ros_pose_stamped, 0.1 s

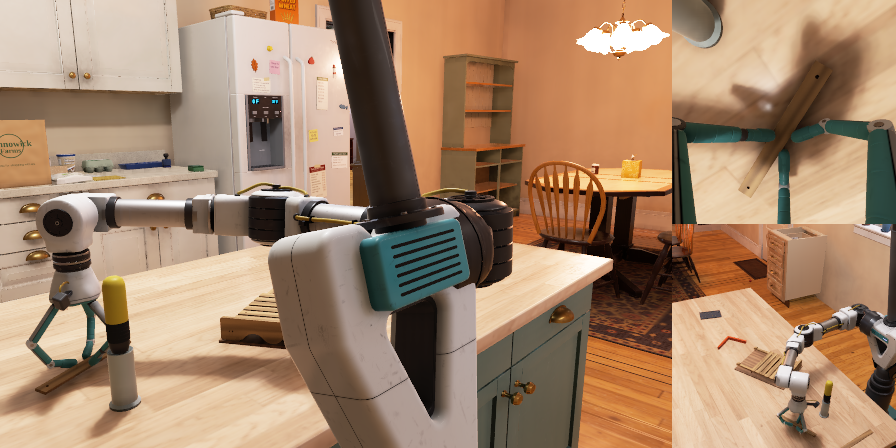R 699 110 -8, 0 0 -100, 90 45 0, 23, tips 0 -19 167, 15 9 166, -15 9 166. Base. Camera -247 407 446, 69 -70 -20, -71 -70 -1
pose: {position: {x: 0.6989, y: 0.1095, z: -0.0077}, orientation: {x: 0.526, y: 0.850, z: 0.000, w: 0.002}}
gripper: {position: 0.0230}
thumb: {thumb_x: 0.0000, thumb_y: -0.0193, thumb_z: 0.1666}
index: {index_x: 0.0146, index_y: 0.0088, index_z: 0.1657}
middle: {middle_x: -0.0150, middle_y: 0.0088, middle_z: 0.1659}
base: {forward: 0.0000, left: 0.0000, turn_left: 0.000}

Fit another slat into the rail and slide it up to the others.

pose: {position: {x: 0.6979, y: 0.1107, z: 0.0312}, orientation: {x: 0.526, y: 0.850, z: 0.001, w: 0.002}}
gripper: {position: 0.0072}
thumb: {thumb_x: 0.0000, thumb_y: -0.0151, thumb_z: 0.1648}
index: {index_x: 0.0130, index_y: 0.0073, index_z: 0.1649}
middle: {middle_x: -0.0123, middle_y: 0.0073, middle_z: 0.1651}
